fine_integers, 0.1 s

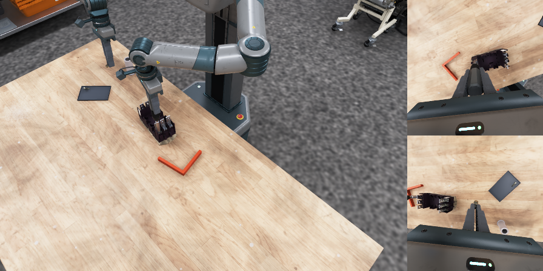R 589 -29 227, 14 15 -98, -14 -97 -17, 5. L 610 295 223, -2 0 -100, -26 -97 0, 29. Base. Camera 1005 968 1083, -41 -42 -81, -72 70 0
58877,-2923,22695,-29622,2320,-1928,488,60956,29492,22320,-31118,4105,245,2886,0,0,0

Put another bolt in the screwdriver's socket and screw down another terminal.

58085,2608,25660,-28923,-1260,-3124,0,60975,29493,22305,-31130,4108,202,17,-2,15,2
